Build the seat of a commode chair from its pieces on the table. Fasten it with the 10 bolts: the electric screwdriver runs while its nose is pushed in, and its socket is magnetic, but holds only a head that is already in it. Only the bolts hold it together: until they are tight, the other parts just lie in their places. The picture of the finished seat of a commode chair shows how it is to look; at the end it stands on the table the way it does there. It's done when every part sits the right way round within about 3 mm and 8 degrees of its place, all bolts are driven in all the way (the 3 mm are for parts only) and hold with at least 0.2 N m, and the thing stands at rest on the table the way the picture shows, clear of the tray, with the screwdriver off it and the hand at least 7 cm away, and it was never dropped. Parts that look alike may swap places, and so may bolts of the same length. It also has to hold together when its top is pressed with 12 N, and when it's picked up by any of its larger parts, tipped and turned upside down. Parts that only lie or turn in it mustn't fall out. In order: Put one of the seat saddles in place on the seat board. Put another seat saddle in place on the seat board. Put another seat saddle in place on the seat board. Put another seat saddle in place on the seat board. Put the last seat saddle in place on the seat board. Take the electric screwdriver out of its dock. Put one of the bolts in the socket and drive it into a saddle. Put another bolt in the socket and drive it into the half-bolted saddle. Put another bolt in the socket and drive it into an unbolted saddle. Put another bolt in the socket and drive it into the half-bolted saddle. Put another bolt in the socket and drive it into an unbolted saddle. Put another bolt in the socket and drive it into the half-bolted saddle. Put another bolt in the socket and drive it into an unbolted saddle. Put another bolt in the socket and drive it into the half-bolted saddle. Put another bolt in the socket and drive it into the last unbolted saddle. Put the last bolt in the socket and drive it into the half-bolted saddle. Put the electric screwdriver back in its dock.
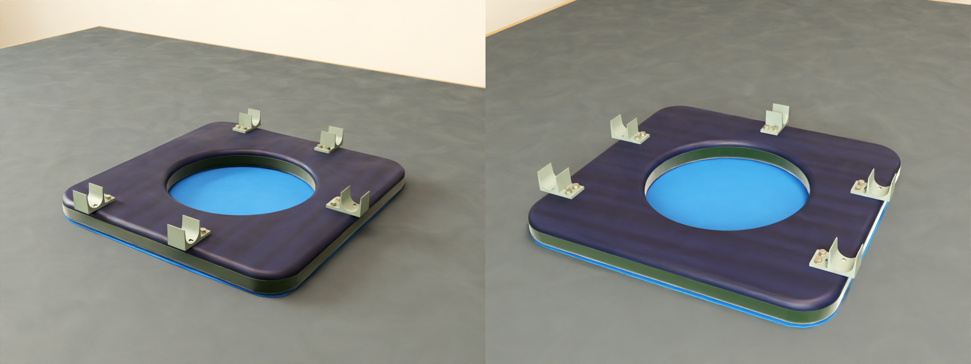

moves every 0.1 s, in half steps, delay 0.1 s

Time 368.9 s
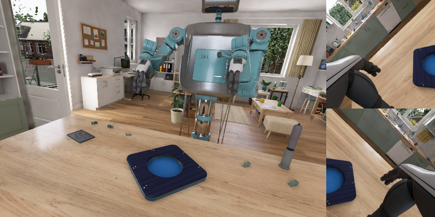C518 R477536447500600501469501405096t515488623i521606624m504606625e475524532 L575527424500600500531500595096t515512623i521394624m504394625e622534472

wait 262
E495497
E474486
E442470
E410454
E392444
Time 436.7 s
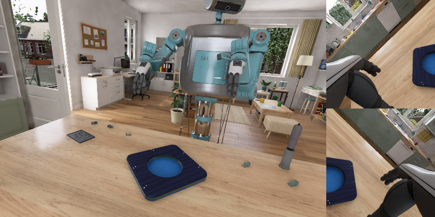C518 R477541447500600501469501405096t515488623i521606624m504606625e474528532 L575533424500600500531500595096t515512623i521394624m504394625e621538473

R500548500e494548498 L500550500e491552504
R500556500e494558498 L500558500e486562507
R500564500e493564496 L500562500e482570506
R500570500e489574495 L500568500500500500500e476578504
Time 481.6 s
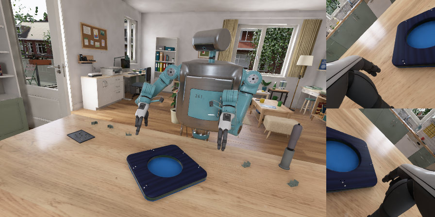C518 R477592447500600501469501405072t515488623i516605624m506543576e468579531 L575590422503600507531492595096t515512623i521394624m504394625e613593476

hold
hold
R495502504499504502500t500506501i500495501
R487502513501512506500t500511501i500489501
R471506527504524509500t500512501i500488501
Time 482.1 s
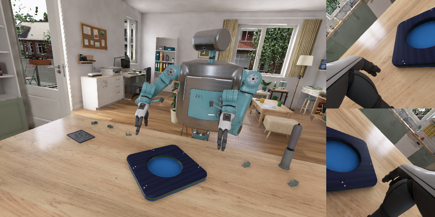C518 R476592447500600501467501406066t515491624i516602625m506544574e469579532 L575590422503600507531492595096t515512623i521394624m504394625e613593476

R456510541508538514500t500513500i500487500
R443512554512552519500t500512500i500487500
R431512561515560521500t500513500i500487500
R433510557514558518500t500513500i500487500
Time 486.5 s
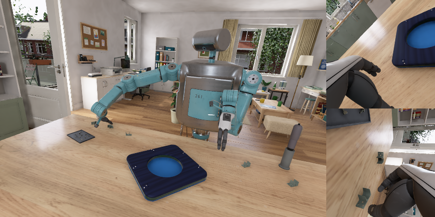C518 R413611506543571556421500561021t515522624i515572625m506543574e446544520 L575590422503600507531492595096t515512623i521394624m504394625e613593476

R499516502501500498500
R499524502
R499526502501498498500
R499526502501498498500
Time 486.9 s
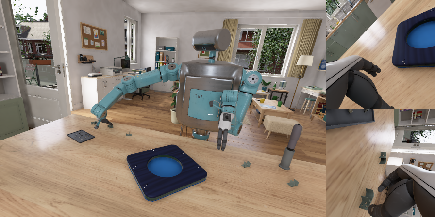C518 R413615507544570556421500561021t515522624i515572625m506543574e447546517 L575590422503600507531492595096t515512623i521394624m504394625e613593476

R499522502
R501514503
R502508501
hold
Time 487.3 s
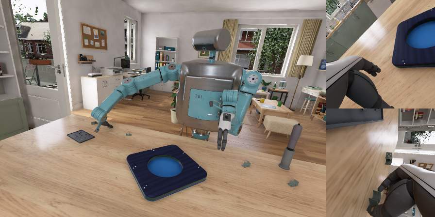C518 R413619507544569557421501561021t515522624i515572625m506543574e447548516 L575590422503600507531492595096t515512623i521394624m504394625e613593476

hold
Rt500503500i500498500
Rt500508500i500492500
Rt500502500i500496500
Rt501505499i501496499m500500499
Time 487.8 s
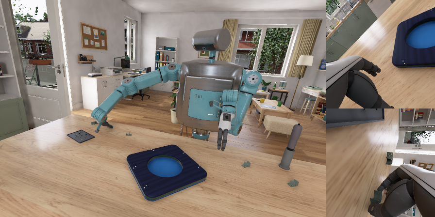C518 R413619507544569557421501561013t515527624i515567625m506543574e447548516 L575590422503600507531492595096t515512623i521394624m504394625e613593476

Rt501508498i501493498m500500497
Rm500500497
Rm500500497
Rm500500497
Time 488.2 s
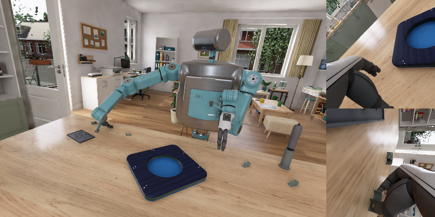C518 R413619507544569557421501561008t516530623i516564624m506544571e447548516 L575590422503600507531492595096t515512623i521394624m504394625e613593476

Rm500500497
Rm500500497
Rm500500497
Rm500500497
Rm500500497
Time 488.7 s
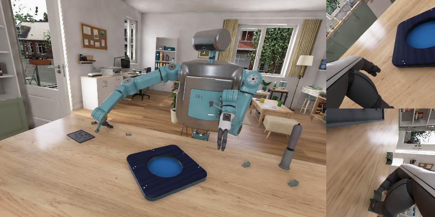C518 R413619507544569557421501561008t516530623i516564624m507544566e447548516 L575590422503600507531492595096t515512623i521394624m504394625e613593476

hold
Rm500501498
hold
Rm500501499
Rt500504499
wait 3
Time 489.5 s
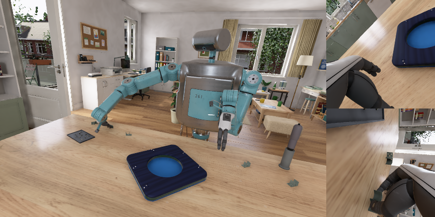C518 R413619507544569557421501561009t516530623i516564624m507545563e447548516 L575590422503600507531492595096t515512623i521394624m504394625e613593476

hold
hold
hold
Ri501495499
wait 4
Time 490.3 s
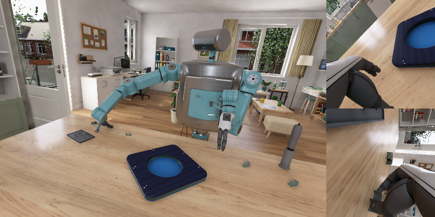C518 R413619507544569557421501561009t516530623i516564624m507545563e447548516 L575590422503600507531492595096t515512623i521394624m504394625e613593476

hold
R500498500
R498494499
R498482499
R500468500e491476511
R503452499
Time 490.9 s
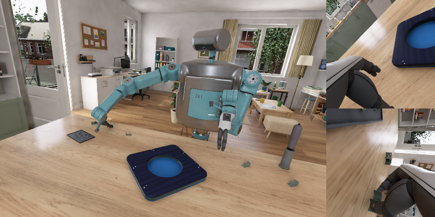C518 R412615507544570557420501561009t516530623i516564624m507545563e446546518 L575590422503600507531492595096t515512623i521394624m504394625e613593476

R504442493499498502500
R515444476492494505500
R526456455487488509500i500495499
R539472437481484512500e494478506
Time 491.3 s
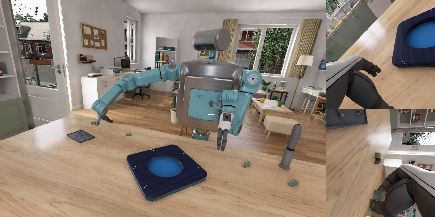C518 R414605503540573555418501558009t516530623i516564624m507545563e444539522 L575590422503600507531492595096t515512623i521394624m504394625e613593476

R548486424477482514500
R553494415474480515500t500505499
R554498411473478514500
R554498411471478512500
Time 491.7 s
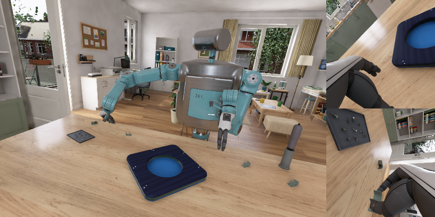C518 R424603487524585547411500545009t515530623i516564625m507545563e444538520 L575590422503600507531492595096t515512623i521394624m504394625e614593476

R553498413472478511500i501494499
R554500411470478510500
R552500410469478509500
R553498413470476507500t500506499e506508468
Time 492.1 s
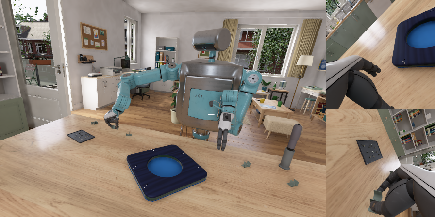C518 R435603467510595530405501530009t515530623i516564625m507545563e446541515 L575590422503600507531492595096t515512623i521394624m504394625e614593476

R551496414470476507500
R549496415468478506500
R547498414467478503500i501493498
R547500414468478501500t500506499
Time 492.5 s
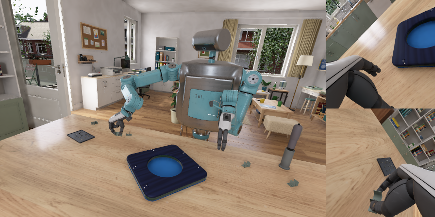C518 R445603448502600509401501513009t515531624i516564625m507545563e447544508 L575590422503600507531492595096t515512623i521394624m504394625e613593476

R547500414468478501500
R546500415468478501500
R546500415468476499500e513510475
R546500415468476499500
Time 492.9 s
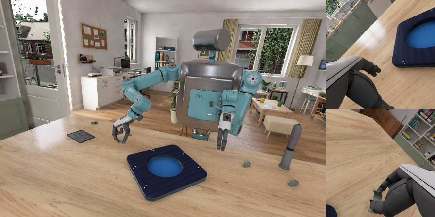C518 R455603429501599487400501497009t515530624i516563625m507545563e451547502 L575590422503600507531492595096t515512623i521394624m504394625e613593476

R545500413467478496500
R546502411468478494500
R546500411468478494500t501507498
R545500413467476493500e519514474
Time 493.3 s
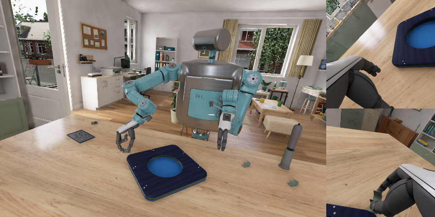C518 R465603409508593465402501480009t515530624i516563625m507545563e455551496 L575590422503600507531492595096t515512623i521394624m504394625e613593476

R544502414468476491500
R541502415469478490500
R543504416470478488500
R540508421471480489500
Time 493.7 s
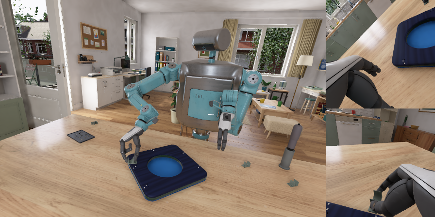C518 R475602390521583448407501463008t515531624i516563625m507545563e460555490 L575590422503600507531492595096t515512623i521394624m504394625e613593476

R534514431476482490500
R525520449482486491500
R516528467489492495500
R508526484495496497500e514510490
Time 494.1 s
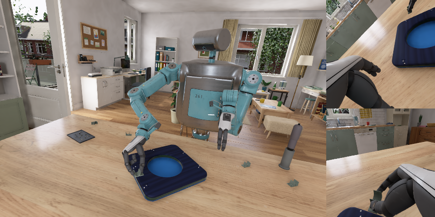C518 R482605377534572439412501452008t515531624i516563625m507545563e466559485 L575590422503600507531492595096t515512623i521394624m504394625e613593476

R503520495
R498512499
hold
hold
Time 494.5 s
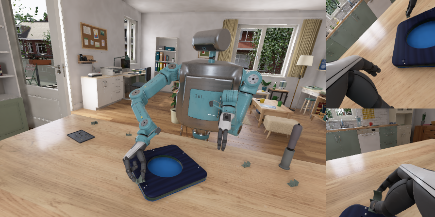C518 R483609375535571439413501451008t515531624i516563625m507545563e467560485 L575590422503600507531492595096t515512623i521394624m504394625e613594476

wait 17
Rt501506499
hold
hold
hold
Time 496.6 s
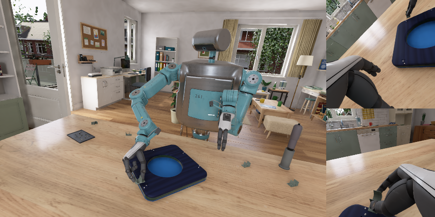C518 R483609375535571439413501451008t515530624i516563625m507545563e467560485 L575590422503600507531492595096t515512623i521394624m504394625e613594476

Rt501507498
hold
hold
hold
hold
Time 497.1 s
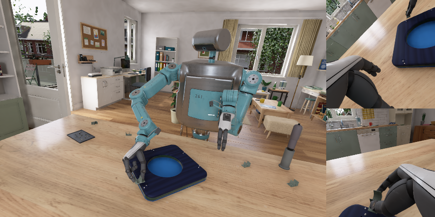C518 R483609375535571439413501451008t515531624i516563625m507545563e467560485 L575590422503600507531492595096t515512623i521394624m504394625e613594476

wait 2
R506500499
R512502496502502497500
R519506496506504494500
R525506494509504494500
R522506495506502494500
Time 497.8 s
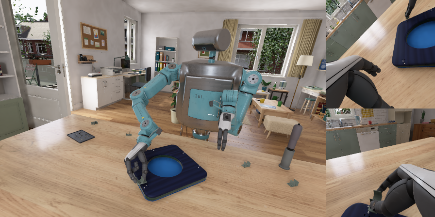C518 R486610375536572440412505453008t515531624i516563625m507545563e469560483 L575590422503600507531492595096t515512623i521394624m504394625e613594476

R513508499
R504506500
hold
hold
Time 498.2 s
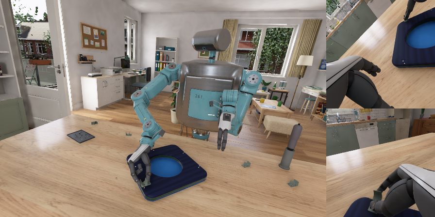C518 R488611374537572441412507454008t515531624i516563625m507545563e470561482 L575590422503600507531492595096t515512623i521394624m504394625e613594476

R503500499
R500502500
hold
R497502501
R497500498
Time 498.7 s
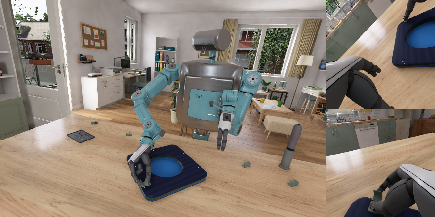C518 R488611374537572441412507453008t515531624i516563625m507545563e471561482 L575590422503600507531492595096t515512623i521394624m504394625e613594476

R499500497
R504500498
hold
R499502502
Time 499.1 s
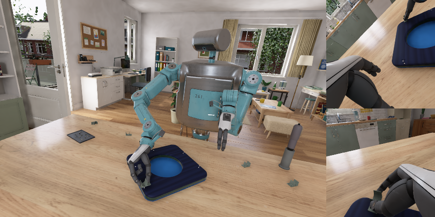C518 R488611374537572441412507453008t515531624i516563625m507545563e471561481 L575590422503600507531492595096t515512623i521394624m504394625e613594476

hold
R496502500
hold
R501500498
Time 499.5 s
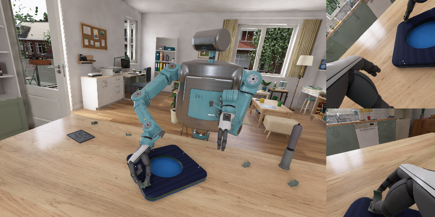C518 R488612374537572441412507454008t515531624i516563625m507545563e471561482 L575590422503600507531492595096t515512623i521394624m504394625e613594476

R503500499
R501502498
hold
hold
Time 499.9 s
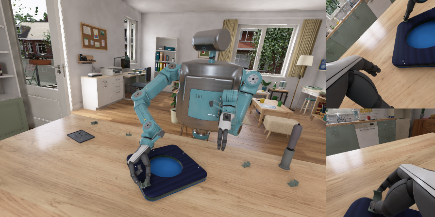C518 R488612373537572441412507454008t515531624i516563625m507545563e471561481 L575590422503600507531492595096t515512623i521394624m504394625e613594476

hold
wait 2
Re601620538
hold
hold
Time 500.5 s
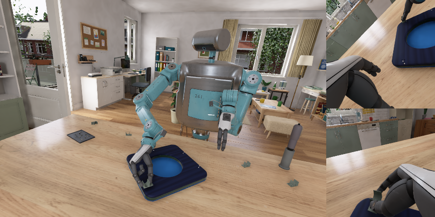C518 R492610372539571441413507451008t515531624i516563625m507545563e479571484 L575590422503600507531492595096t515512623i521394624m504394625e613594476

hold
hold
hold
hold
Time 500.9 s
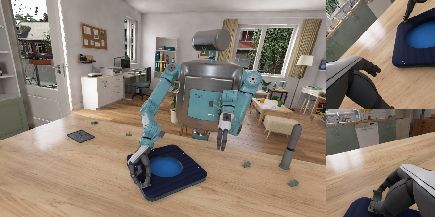C518 R488612374537572441412507453008t515531624i516563625m507545563e484576486 L575590422503600507531492595096t515512623i521394624m504394625e613594476

hold
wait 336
R498502499
hold
hold
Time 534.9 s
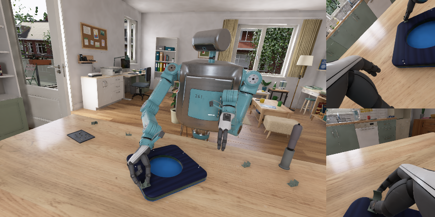C518 R488612373537572441412507453008t515531624i516563625m507545563e484576486 L575590422503600507531492595096t515512623i521394624m504394625e613594476

R502500501
R503502499
R499504497
R498502496
hold
